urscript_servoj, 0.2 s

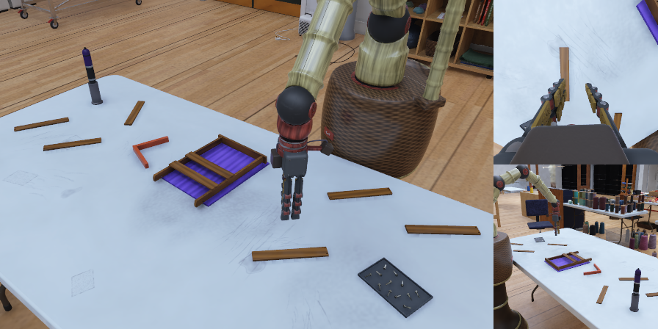R joints -37 35 24 79 0 43 50, 556 395 138, 0 -1 -100, -22 -97 1, 44. Torso joints 255. Base. Camera 941 1106 828, -29 -76 -58, -93 36 0
servoj([-0.6433, 0.6052, 0.4107, 1.3712, -0.0044, 0.7561, 0.8747])
rq_move(171)
set_torso([0.255])
set_base([0.000, 0.000, 0.0000])

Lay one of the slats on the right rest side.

servoj([-0.6720, 0.6824, 0.4167, 1.3152, -0.0011, 0.7178, 0.9413])
